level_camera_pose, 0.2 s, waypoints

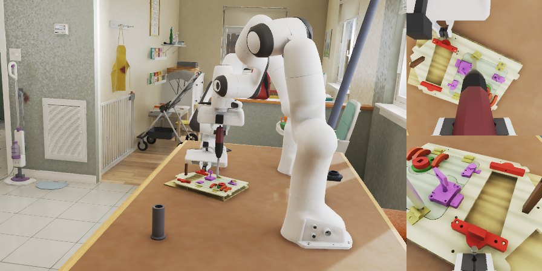R 28 552 1787, -14 50 -85, -99 0 16, 2. L 88 356 1705, 0 100 0, 99 0 -16, 34. Camera 590, 1 22 98, 100 -4 0
R507638697486550415401500516002 L522589676500600500599500484034

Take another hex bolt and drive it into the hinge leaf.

R507639697486550415401500516000 L522588676500600500599500484000
